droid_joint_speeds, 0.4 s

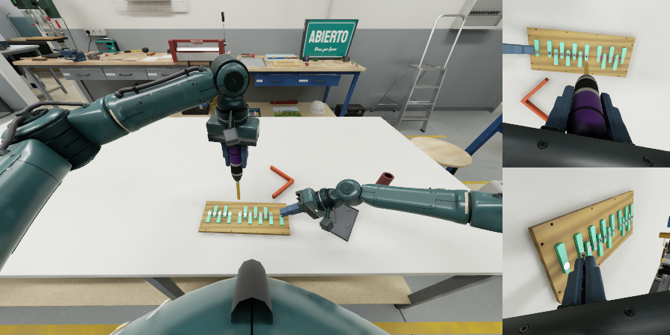R joints 72 53 -105 98 131 -27 7, 446 -111 62, 12 77 -63, -5 63 77, 2. L joints 90 19 -77 91 90 -103 61, 464 41 267, 2 0 -100, 18 98 0, 32. Torso joints 388. Base. Head 0 42. Camera 113 0 562, 74 0 -67, 0 -100 0

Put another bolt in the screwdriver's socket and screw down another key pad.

[-0.69, -0.14, 0.70, -0.19, 0.48, -0.07, 0.68, 1.00, 0.00, 0.00, 0.00, 0.00, 0.00, 0.00, 0.00, 1.00, 0.002, 0.000, 0.000, 0.000, 0.00, 0.00]
